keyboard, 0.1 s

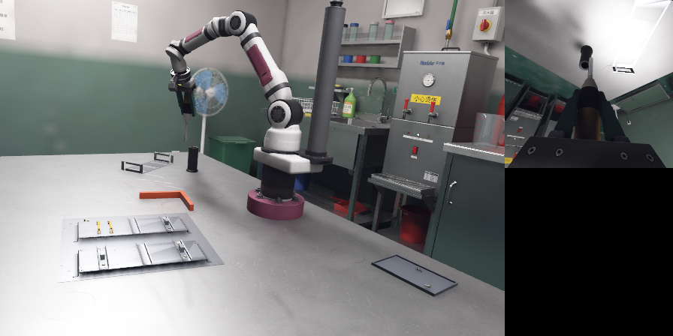R -229 143 1480, 15 87 47, -95 0 32, 33. Camera 376, 2 22 98, 100 -10 0

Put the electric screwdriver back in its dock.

> d8 f2 w11 e1 x33
